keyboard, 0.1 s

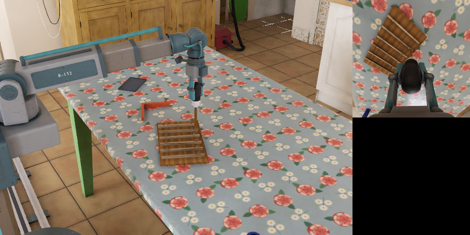R 64 734 1467, 0 100 1, 69 0 73, 36. Base. Camera 914, -1 50 87, 100 2 0

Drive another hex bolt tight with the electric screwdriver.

> a3 s1 x16
